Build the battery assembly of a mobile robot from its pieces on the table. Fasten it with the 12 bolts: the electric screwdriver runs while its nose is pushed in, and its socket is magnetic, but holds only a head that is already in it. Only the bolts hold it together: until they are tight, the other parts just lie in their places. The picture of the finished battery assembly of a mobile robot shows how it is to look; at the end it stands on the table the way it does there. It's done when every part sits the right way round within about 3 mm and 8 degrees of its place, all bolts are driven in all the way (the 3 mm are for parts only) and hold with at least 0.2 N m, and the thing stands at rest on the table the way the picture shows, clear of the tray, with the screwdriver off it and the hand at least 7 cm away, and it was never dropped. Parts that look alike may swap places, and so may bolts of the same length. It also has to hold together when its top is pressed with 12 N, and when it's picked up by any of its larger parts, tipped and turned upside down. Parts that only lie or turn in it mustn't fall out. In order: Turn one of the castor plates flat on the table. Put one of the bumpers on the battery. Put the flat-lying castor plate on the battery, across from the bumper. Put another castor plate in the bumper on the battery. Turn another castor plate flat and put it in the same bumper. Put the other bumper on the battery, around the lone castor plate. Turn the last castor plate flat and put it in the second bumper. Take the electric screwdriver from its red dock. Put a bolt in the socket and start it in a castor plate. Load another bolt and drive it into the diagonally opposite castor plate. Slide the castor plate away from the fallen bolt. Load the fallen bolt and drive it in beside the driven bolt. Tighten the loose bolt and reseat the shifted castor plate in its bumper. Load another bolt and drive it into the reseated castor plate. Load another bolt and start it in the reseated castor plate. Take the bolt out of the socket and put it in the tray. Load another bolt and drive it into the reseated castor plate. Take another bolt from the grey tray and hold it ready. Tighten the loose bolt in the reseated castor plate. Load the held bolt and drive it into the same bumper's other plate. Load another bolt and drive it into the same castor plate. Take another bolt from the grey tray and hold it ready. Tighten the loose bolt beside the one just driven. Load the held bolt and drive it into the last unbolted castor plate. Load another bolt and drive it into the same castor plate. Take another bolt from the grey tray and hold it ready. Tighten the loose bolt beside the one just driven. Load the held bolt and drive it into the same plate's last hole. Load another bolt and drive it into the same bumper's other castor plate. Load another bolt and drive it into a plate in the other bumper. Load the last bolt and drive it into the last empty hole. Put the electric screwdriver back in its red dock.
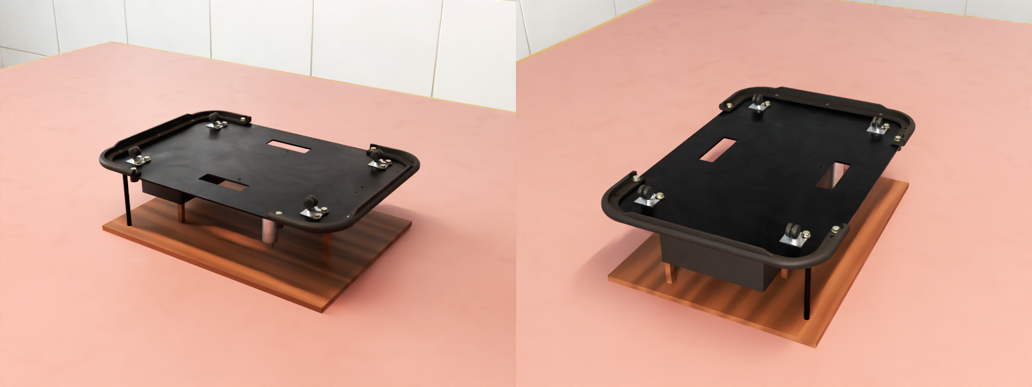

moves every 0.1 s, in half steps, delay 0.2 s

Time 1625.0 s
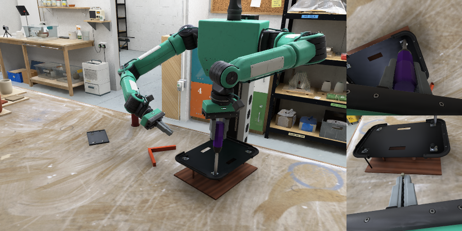C522 R499632521577545455450501414002e438594636 L538606461499600504402500479028e621538502

L503506502
hold
L505506504
hold
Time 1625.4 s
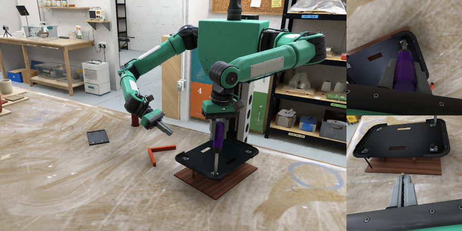C522 R499632521577545455450501414002e438594636 L538606461499600504402500479028e620538502

hold
L503506502
hold
hold
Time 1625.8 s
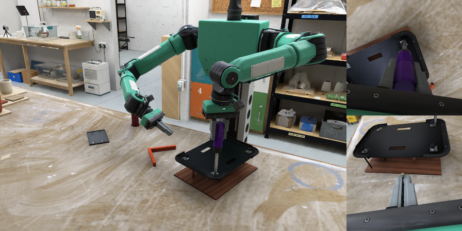C522 R499632521577545455450501414002e438594636 L538606461498600504402499479028e621538502

L502506504
hold
L502506504
L500508503
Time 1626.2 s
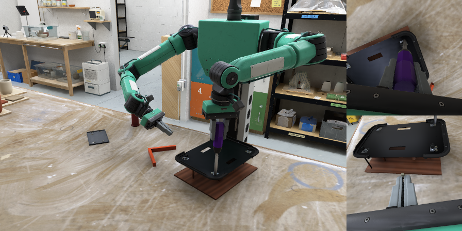C522 R499632521577545455450501414002e438594636 L538606461499600504402499479028e621538502

hold
hold
hold
hold
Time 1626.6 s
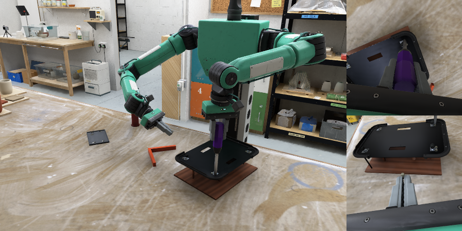C522 R499632521577545455450501414002e438594636 L538606461499600504402500479028e620538502

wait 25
L502502504
L502498504
L502496504
L503494502
L503492502
L503490502
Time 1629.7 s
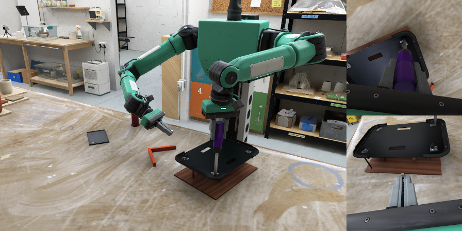C522 R499632521577545455450501414002e437594636 L538606461499600504402500479028e620538502

L503486502
L503480502
L500478503
L499486504
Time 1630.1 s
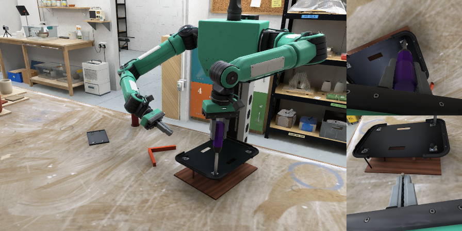C522 R499632521577546455450501414002e437594637 L538605460499600505402500479028e621537502

L499488502
L502486501
L500484503
L500484503
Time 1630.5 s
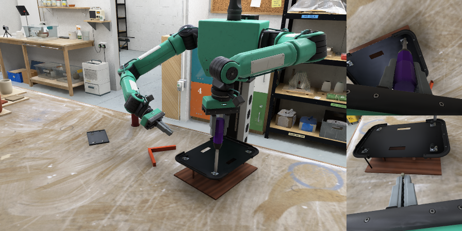C522 R499632521577545455450501414002e437594636 L538602461499600505402500479028e621536502

L500484503
L503486502
L503488502
L503488502
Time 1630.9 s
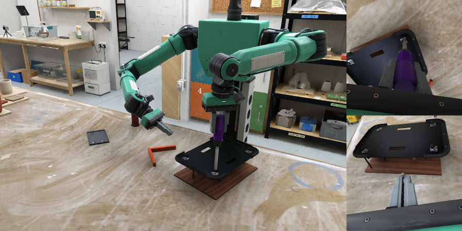C522 R499632521577545455450501414002e437594636 L538600461499600505402500479028e621535502

L503486502
L502486504
L500490503
hold
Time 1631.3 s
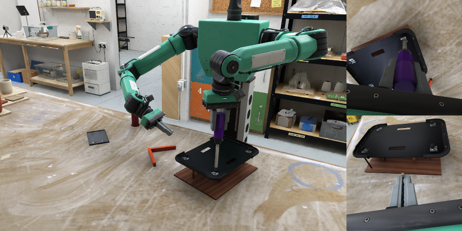C522 R499632521577545455450501414002e437594636 L538597461499600505402500479028e621534502

hold
hold
hold
hold
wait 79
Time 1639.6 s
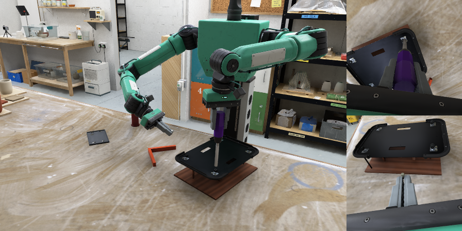C522 R499632521577545455450501414002e437594636 L538597461499600505402500479028e621533502

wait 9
L501496506
L497494510
L493492520500498500500
L485492534500494500500
L477490548500494500500
L469486559500492500500
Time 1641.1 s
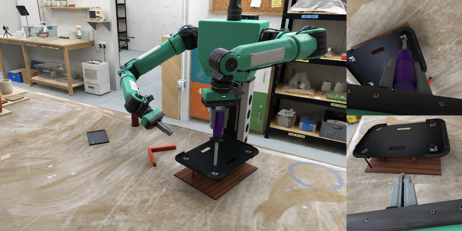C522 R499632521577546455450501414002e437594636 L537596463499600505402500478028e621533503

L460482567500490500500
L451484576500490500500
L451484580500490500500
L451480583500488500500e460480510
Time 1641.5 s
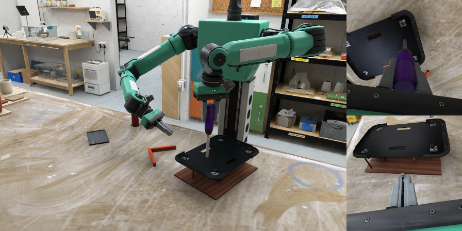C522 R499632521577546455450501414002e437594636 L530594474499600504404500472028e619531503

L452478582500488500500
L449482582500488500500
L448486584500488500500
L449488582500488500500
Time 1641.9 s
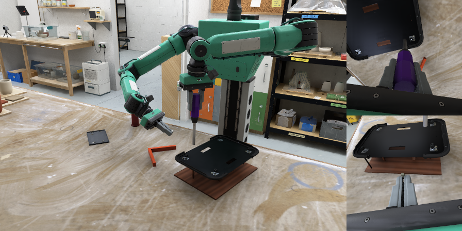C522 R499632521577545455450501414002e437594636 L519591492498600504407500464028e611526505

L452486582502488501500
L457484575502490501500
L462484564500492500500
L468488553500494500500
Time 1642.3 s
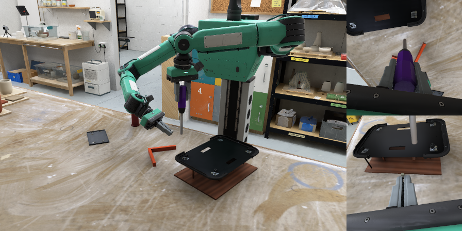C522 R499632521577545455450501414002e437594636 L507589509498600504410500455028e601524508

L477490538499494502500
L487492525
L495494514
L501496506
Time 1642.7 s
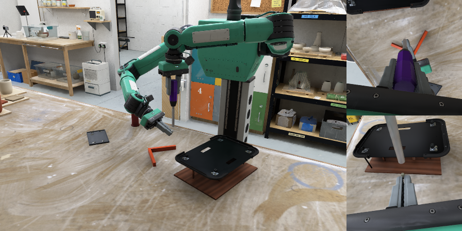C522 R499632521577545455450501414002e437594636 L499587521498600504413500451028e594522512

L503496502
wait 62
L504498501
L504502501
L506508499
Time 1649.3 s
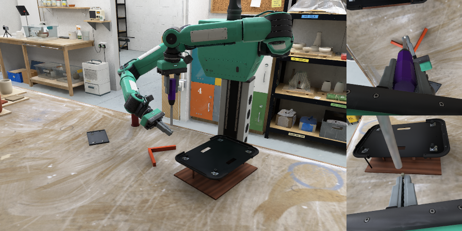C522 R499632521577545455450501414002e437594636 L498586523497600504413500450028e592521512

L506514499
L506516499
L506516499
L504510501
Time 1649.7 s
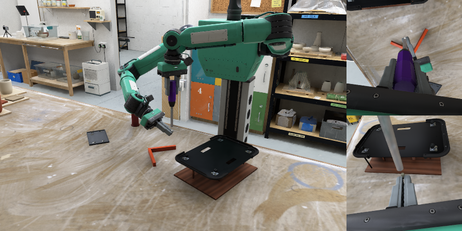C522 R499632521577545455450501414002e437594636 L499589522497600504413499450028e593523512

L503504502
L502500501
L501498498
L503498500500498500500
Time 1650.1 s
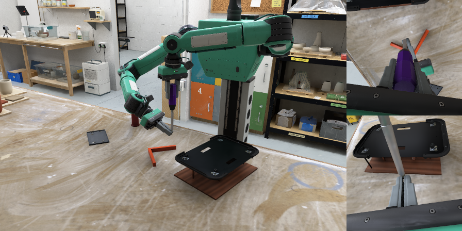C522 R499632521577545455450501414002e437594636 L499592522497600504413500450028e593524511

L506498502500496500500
L505498504500496500500
L502496504500494500500
L500498503501492498500
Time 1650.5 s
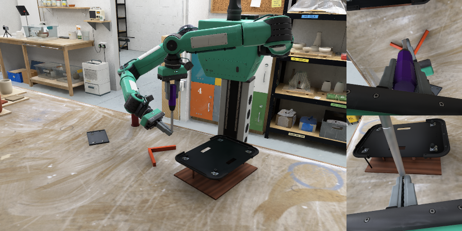C522 R499632521577545455450501414002e437594636 L499592522497600503414499449028e593524511

L501498498501492498500
L504498498502498501500
L506496502500506500500
L506496505500516500500
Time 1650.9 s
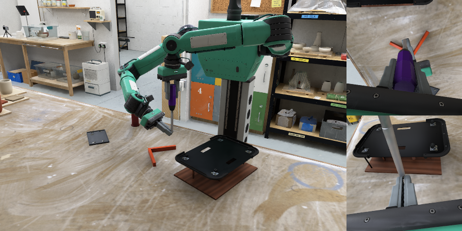C522 R499632521577546455450501414002e437594636 L499592522498600504417500445028e592524512

R502496501 L501496506500520500500
L500498500
L502498497500494500500
L504498498500490500500
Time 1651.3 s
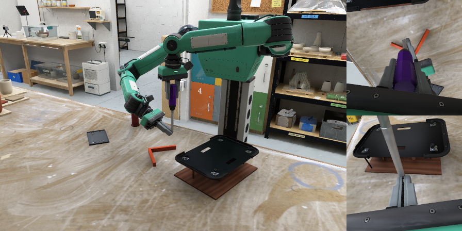C522 R499632521577546455450501414002e437594636 L499592522498600504412500453028e592525511

L504500501
hold
hold
hold
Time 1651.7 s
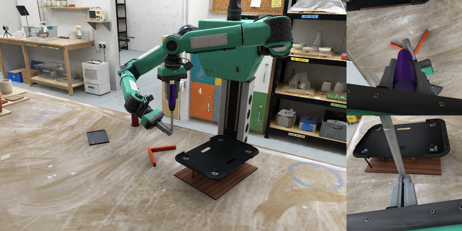C522 R499632521577545455450501414002e437594636 L499592522498600504413500450028e592525511

hold
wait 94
R502498501500500500514
R502498501500500500509
hold
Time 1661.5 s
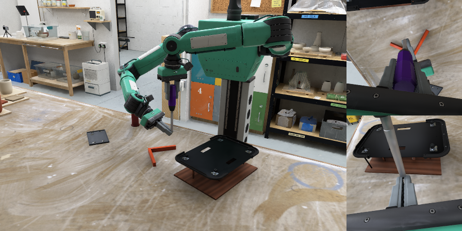C522 R499632521577545455450501414002e437594636 L499592522498600504413500450028e592525511

R502496501 L504494501
R498494503499500502500 L506490502
R487494510500498503500 L515488504
R477496518502496507500e489482504 L526490505
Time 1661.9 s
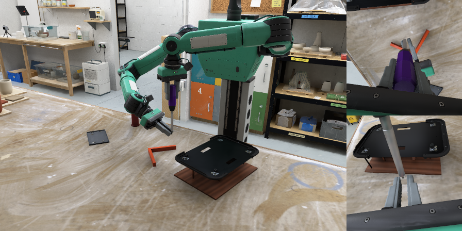C522 R498632521577545455450501414011e437594636 L499592522498600504413500450028e592525511

R463500527504492511500 L539492504
R447504535506486515503 L554494505
R435506541509482522500 L572498506e559488484
R426510547511478528496 L586502509
